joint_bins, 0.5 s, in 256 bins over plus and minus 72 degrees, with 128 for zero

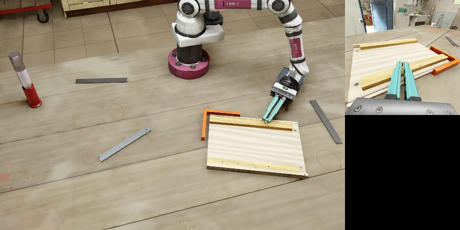R joints -56 72 87 -99 99 -50, 384 167 799, 60 -76 -26, -78 -62 0, 6. Camera 1045 -352 1668, -65 18 -74, 26 97 0

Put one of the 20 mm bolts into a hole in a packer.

128 129 127 128 128 128 13
